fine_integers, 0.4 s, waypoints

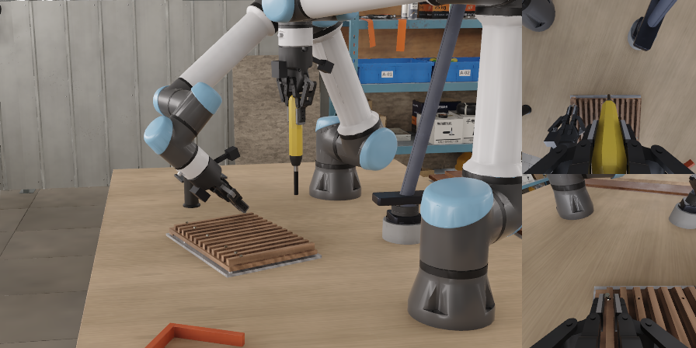R 374 -145 62, -67 -27 -69, -36 93 -2, 12. L 251 -39 298, -2 -1 -100, -36 93 0, 29. Camera 569 1569 539, -14 -96 -23, -99 15 0
37351,-14487,6242,4247,-23060,2065,1237,25126,-3855,29754,5747,-30675,26,2861

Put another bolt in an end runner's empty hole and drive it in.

37394,-15673,8325,3838,-23366,2242,1236,25122,-3854,29864,5747,-30677,27,1936
